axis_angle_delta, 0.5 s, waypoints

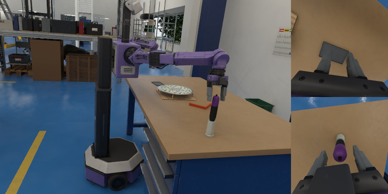R 381 -781 210, 1 -15 -99, -100 0 -1, 70. L 401 331 173, 0 0 -100, -26 96 0, 40. Base. Camera -311 -1701 523, 30 91 -29, 95 -29 8

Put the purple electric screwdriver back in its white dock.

right position: 0.0 1.3 8.7; rotation: -0.12 0.93 -0.35 0.2
left position: 0.0 0.0 0.0; rotation: -0.93 -0.31 -0.19 0.1
base: 0.0 0.0 0.0
